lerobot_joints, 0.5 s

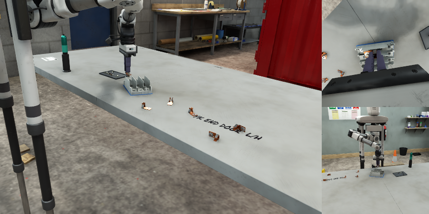R joints 69 106 -104 129 -85 69 -103, 607 -46 864, 0 0 -100, 34 94 0, 9. Torso joints 640. Base. Camera -194 -1081 1210, 65 65 -38, 72 -70 4
{"j1.pos": 69.0, "j2.pos": 106.4, "j3.pos": -104.1, "j4.pos": 129.3, "j5.pos": -85.4, "j6.pos": 68.7, "j7.pos": -102.7, "grip.pos": 8, "t1.pos": 640.0, "forward.pos": 0.0, "left.pos": 0.0, "turn_left.pos": 0.0}

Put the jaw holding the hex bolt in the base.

{"j1.pos": 72.6, "j2.pos": 103.8, "j3.pos": -109.3, "j4.pos": 127.1, "j5.pos": -90.0, "j6.pos": 66.0, "j7.pos": -103.4, "grip.pos": 0, "t1.pos": 640.0, "forward.pos": -0.1, "left.pos": -0.1, "turn_left.pos": 0.0}
